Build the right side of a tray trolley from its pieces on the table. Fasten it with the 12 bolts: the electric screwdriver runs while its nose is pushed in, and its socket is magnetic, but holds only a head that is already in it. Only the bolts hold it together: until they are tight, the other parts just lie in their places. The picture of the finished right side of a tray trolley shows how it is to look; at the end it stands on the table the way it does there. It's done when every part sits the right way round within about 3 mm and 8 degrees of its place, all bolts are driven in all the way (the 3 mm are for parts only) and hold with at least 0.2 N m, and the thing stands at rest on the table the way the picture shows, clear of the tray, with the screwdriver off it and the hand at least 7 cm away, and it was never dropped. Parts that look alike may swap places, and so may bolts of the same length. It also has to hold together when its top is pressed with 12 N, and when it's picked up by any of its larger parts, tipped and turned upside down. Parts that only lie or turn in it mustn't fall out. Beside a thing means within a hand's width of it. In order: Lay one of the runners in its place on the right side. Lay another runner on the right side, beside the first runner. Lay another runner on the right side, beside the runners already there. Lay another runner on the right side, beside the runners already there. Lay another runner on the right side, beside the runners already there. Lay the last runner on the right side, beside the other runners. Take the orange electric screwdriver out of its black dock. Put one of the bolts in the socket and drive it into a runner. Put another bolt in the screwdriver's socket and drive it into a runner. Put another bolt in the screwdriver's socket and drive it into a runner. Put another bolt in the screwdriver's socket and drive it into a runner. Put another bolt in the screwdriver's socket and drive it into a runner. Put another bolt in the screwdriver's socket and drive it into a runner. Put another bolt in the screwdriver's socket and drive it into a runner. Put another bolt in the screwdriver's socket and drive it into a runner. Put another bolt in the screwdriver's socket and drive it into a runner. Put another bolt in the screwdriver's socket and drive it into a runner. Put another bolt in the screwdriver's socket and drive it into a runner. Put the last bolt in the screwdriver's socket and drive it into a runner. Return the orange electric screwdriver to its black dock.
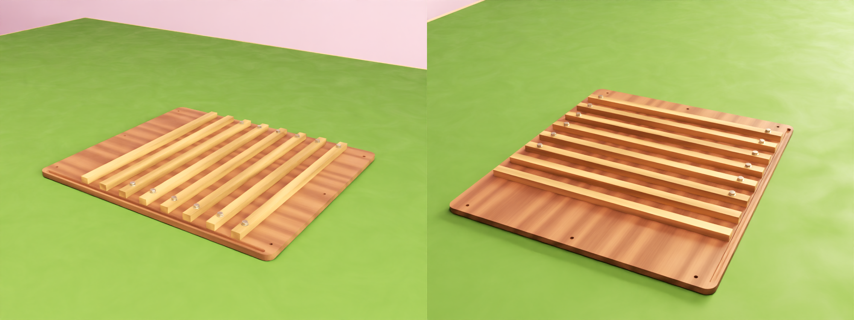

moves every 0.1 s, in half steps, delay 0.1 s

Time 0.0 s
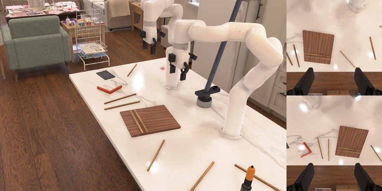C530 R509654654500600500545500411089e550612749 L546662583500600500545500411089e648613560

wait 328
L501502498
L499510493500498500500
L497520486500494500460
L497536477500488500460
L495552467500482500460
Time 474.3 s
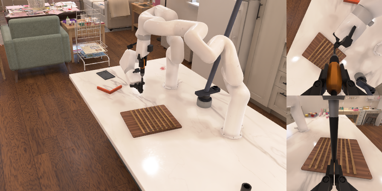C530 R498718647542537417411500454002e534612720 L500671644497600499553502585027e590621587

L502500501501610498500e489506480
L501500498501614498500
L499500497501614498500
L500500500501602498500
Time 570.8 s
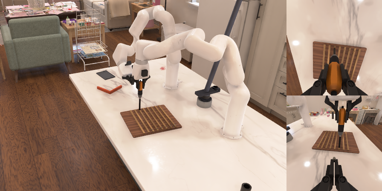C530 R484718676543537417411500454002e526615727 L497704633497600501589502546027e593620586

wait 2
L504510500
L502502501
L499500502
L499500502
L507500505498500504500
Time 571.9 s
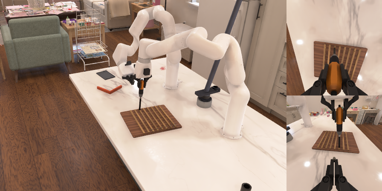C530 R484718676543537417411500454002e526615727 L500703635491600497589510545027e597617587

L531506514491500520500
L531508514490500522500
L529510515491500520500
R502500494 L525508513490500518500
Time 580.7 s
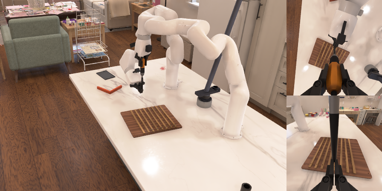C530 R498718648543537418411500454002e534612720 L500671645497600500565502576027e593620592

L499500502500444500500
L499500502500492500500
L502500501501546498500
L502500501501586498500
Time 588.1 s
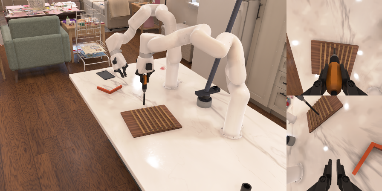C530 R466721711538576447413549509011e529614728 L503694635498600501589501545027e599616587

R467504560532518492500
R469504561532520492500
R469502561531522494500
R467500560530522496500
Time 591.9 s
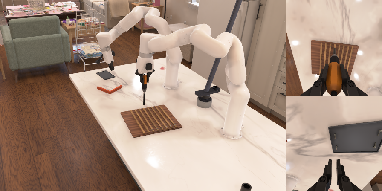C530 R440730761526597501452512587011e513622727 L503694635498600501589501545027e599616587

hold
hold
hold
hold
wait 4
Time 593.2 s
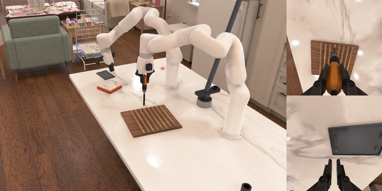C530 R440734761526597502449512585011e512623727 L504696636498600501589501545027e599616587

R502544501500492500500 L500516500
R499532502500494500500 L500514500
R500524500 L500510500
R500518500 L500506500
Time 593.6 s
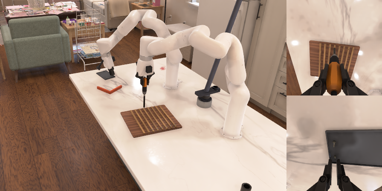C530 R440743761526596503445513582011e508626727 L504699636498600501589501545027e598617587

R497508501 L500504500
R496502505
R494500508 L498500499
R494500515
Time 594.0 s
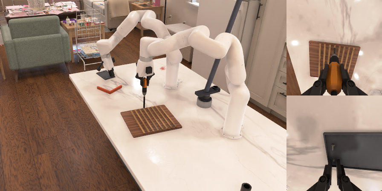C530 R439744761526596503444513582011e507627727 L504700636498600501589501545027e598617587

R492500514
R493502512 L500498500
R495498507
R497492503502502501500
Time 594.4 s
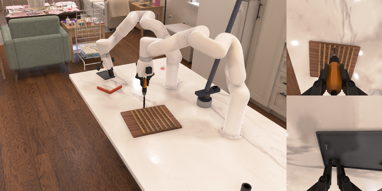C530 R438745764526596503444513582011e505628728 L504700635498600501589501545027e598617587

R501486498503504499500
R503484497505510498500
R505484498509518493500
R509488500513524490500
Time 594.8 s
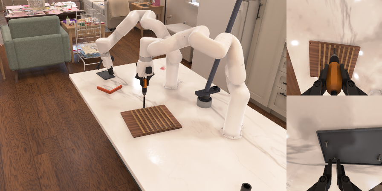C530 R438741764528596505451510587011e506627727 L504700635498600501589501545027e598617587

R510492498516528489500
R507492499515526491500
R507494499512520492500
R504494500509512495500
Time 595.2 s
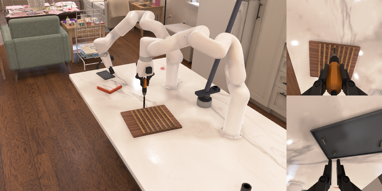C530 R440740764535593508467504594011e505628725 L504700636498600501589501545027e598617587

hold
hold
hold
hold
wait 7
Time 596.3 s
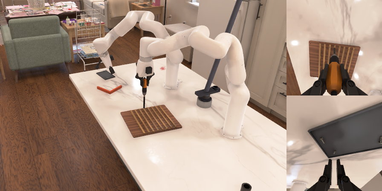C530 R440739764537592509470502595011e504629724 L504700635498600501589501545027e598617587

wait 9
R500500500500500500503
R500504500500502500503 L500502500
R500510500500504500503 L502506501
R502516501500506500496 L503508499
R500520500 L504508500
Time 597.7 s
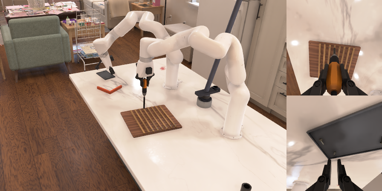C530 R440741764537593508473502596014e504630724 L504701636498600501589501545027e598617587

R500520500500502500500 L505510498
R500516500500502500506 L505514498
R499510502 L505516498
R500508500 L505516498
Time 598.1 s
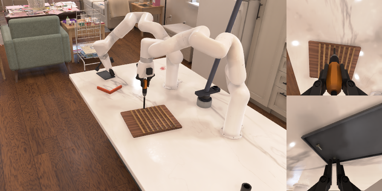C530 R440744764537593508474502597009e502631724 L504702635497600502589502545027e598616587

L505516498
R501502498 L505516498
hold
hold
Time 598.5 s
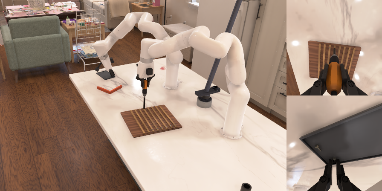C530 R440745764537593508474502597010e502631724 L504702635497600502589502545027e599616587

hold
hold
hold
hold
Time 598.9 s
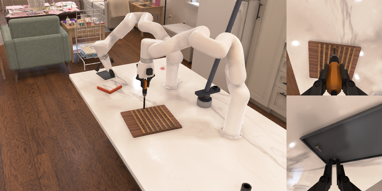C530 R440745764537593508474502597010e502631724 L504702635497600502589502545027e598616587

hold
hold
hold
hold
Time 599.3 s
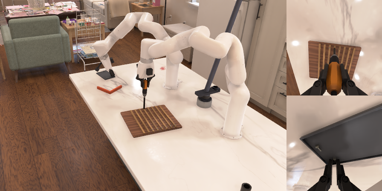C530 R440745764537593508474502597010e502631724 L504702635497600502589502545027e599616587

R500502500498500499490 L505516498
L505518498
L505518498
hold
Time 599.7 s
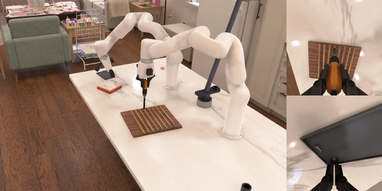C530 R440745764537593507474502597003e502631725 L504703635497600502589502545027e599616587

hold
L505518498
hold
hold
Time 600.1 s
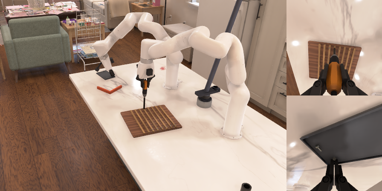C530 R440745764537593507474503597002e502631725 L504703635497600502589502545027e598616587

R500498500
R500490500
R500472500
R499452502 L505518498
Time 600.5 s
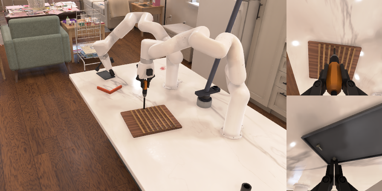C530 R441744763537592507474503597002e502631725 L504703635497600502589502545027e598616587

R499440502
R501438498498498499500
R505444489494494498500
R510456476488490497500
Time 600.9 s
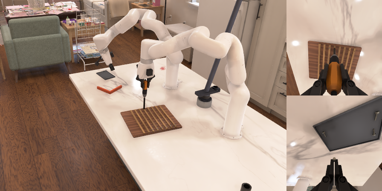C530 R441730763537593507472504596002e508626725 L504703635497600502589502545027e598616587

R516470463482484497500
R522484455477480497500
R526492450475478498500
R525496448472476499500
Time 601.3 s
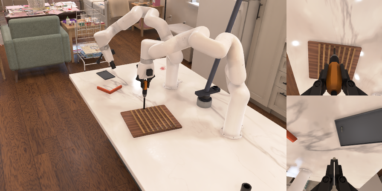C530 R445725755538592499462517591002e512623725 L504703635497600502589502545027e598616587

R524496449471476501500 L507516499
R526498450471476501500 L507518499
R528496451471476503500
R527498448471476503500
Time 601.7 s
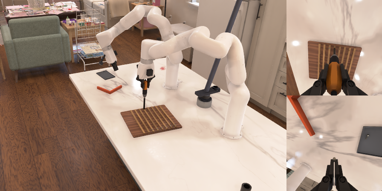C530 R450725744539591487446534577002e517619726 L504704635497600502589502545027e599616587

R526496450470476504500 L505516498
R524494449470476504500
R524494449472478505500
R523496447472478505500
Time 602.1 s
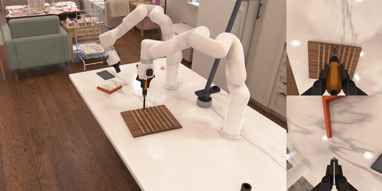C530 R455724733540588474432547557002e521617727 L504704635497600502589502545027e598616587

R524496449471478507500
R524494449470478509500
R525494448470478509500
R525494448470478509500
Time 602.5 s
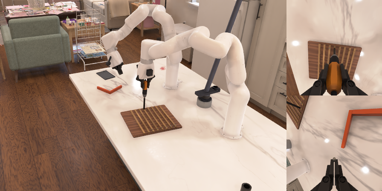C530 R461722722540584463422552534002e525615727 L504704635497600502589502545027e598616587

R524494449472480510500
R523494447471480511500
R526494446470480513500
R525496448470480513500
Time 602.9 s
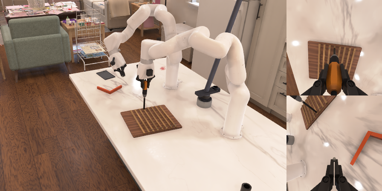C530 R466721710540578452414550509002e528614727 L504704635497600502589502545027e598616587

R527496448471482511500
R529496449470482513500
R526496450471482516500
R527496448471482516500
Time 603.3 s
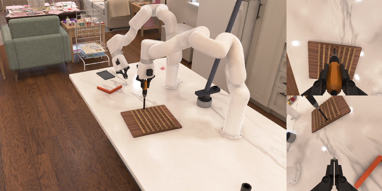C530 R472720699540570442410541487002e531613727 L504704635497600502589502545027e598616587

R525494448471484516500
R523494451471484518500
R523494451471484518500
R524492449471486518500
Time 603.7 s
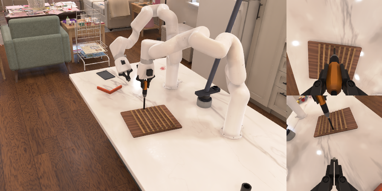C530 R478719687540561431409521466002e533612726 L504704635497600502589502545027e598616587

R523492453473488517500
R520494459476488516500
R517496466479490513500
R511500479487494510500
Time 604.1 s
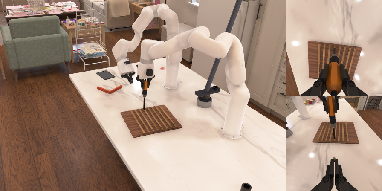C530 R482718679540553425410505456002e534612726 L504704635497600502589502545027e598616587

R505500489493498506500
hold
hold
hold
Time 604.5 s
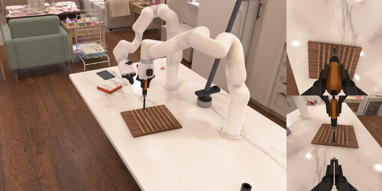C530 R483718676539551424411500454002e534612725 L504704635497600502589502545027e598616587

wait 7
L504512500
L502506501
L499500502
L497500501
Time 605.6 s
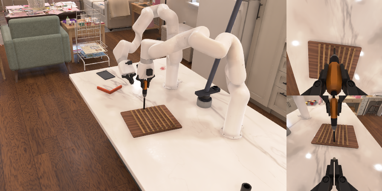C530 R483718677539551424411500454002e534612725 L504703636497600501589502545027e598617587

R501500498 L501500503497500501500
R506500492 L510500507497500507500
R512500481 L520500509494500515500
R519498467 L525502513490500518500
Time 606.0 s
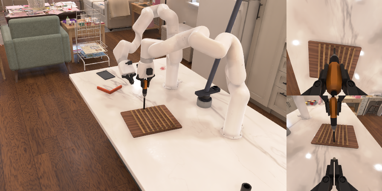C530 R483718676539551424411500454002e535612725 L505703636496600500589504545027e599616587

R524498454 L529504515489500519500
R533500440 L529506515489500519500
R537502431 L529508513490500522500
R539502425 L529510515489500521500
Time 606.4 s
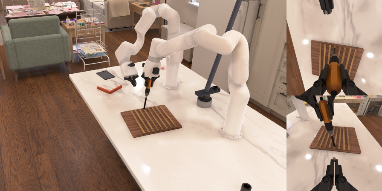C530 R488718667540551424411500454002e538611724 L511703639481598493587520544027e608613588

R537502429 L528512512491500520500
R532502442 L521512511491500516500
R519498460 L516508509493500512500
R514498473 L507502503
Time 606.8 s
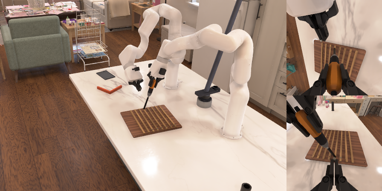C530 R496718652540551424411500454002e542610721 L517705643467593485583536542027e614611589

R509500484 L501496498
L498490499
L500482500
L500472500
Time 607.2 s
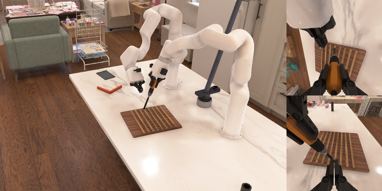C530 R498718648539551424411500454002e543610721 L518705643465592484583538542027e615611589

L499464497501500498500
L495454496503500497500
L489440491505500493500
L484432482506500485500
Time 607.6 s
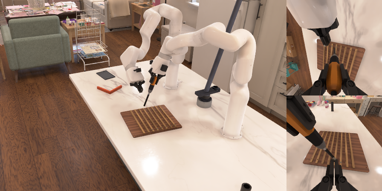C530 R498718648539551424411500454002e543610721 L517698642466593485583537542027e618610588

L479422473508500482500
L479416469511500479500
L477416468512500477500
L474414469512500477500
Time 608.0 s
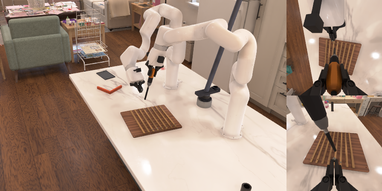C530 R498718648539551424411500454002e543610721 L514682637477597491587524544027e618610587

L473420473510498476500
L471430487509500480500
L468450508507500483500
L464472532505500489500
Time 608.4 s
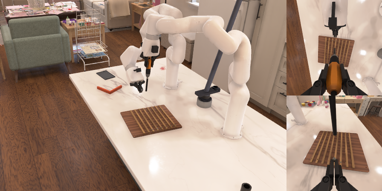C530 R498718648539551424411500454002e543610721 L508665632493600499589507545027e608612587

L468496549
L472510553
L477510542
L486510527
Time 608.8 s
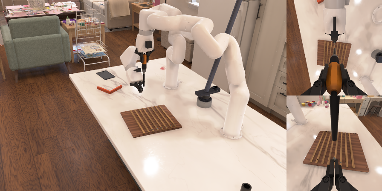C530 R498718648539551424411500454002e543610721 L501663641498600501589501545027e594619591

L492508514
L496502505
hold
hold
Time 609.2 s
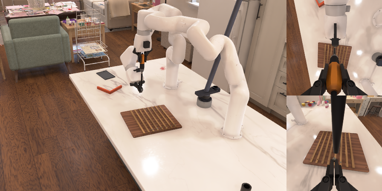C530 R498718648539551424411500454002e543610721 L499664644498600501589502545027e591621593

hold
hold
L500498500
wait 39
L500502500
L501508503
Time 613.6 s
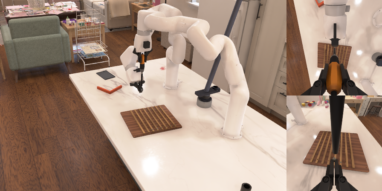C530 R498718648539551424411500454002e543610721 L499664644498600501589502545027e591621593

L501514503
L501520503
L501522503
L501516503
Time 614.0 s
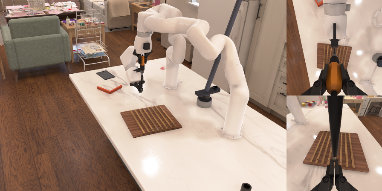C530 R498718648539551424411500454002e543610721 L499668645498600501589502545027e592621592

R500498500 L502508501
hold
L500504500
L500502500
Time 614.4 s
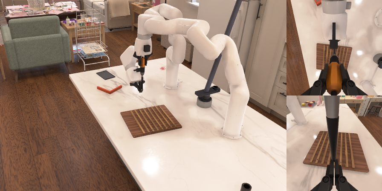C530 R498718648539551424411500454002e543610721 L500670645498600501589502545027e593620592

L501502498501488498500
L501502498501462498500
L500502500500436500500
L499502502500416500500
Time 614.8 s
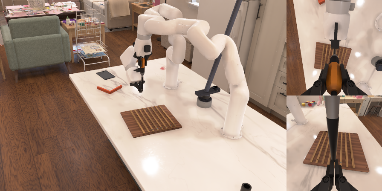C530 R498718648539551424411500454002e543610721 L500671645498600501579501561027e593620593

R500498500498500499500 L500502500500416500500
L498502499500438500500
L500504500500474500500
L500504500500530500500
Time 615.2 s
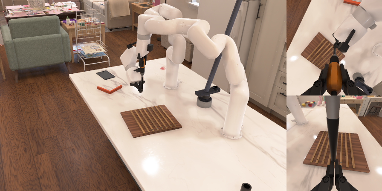C530 R498718648540551424411500454002e542610721 L500671645498600500541501591027e593620594

L500504500500574500500
L500504500500602500500
L500504500500614500500
L502504501500618500500
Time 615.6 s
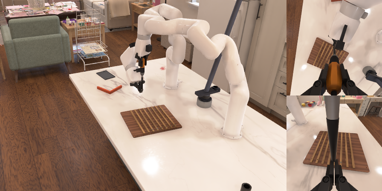C530 R498718648539551424411500454002e542610721 L500671645498600501575501566027e593620593

L502504501500614500500
L503502499500602500500
L503504499500574500500
L500504500500528500500
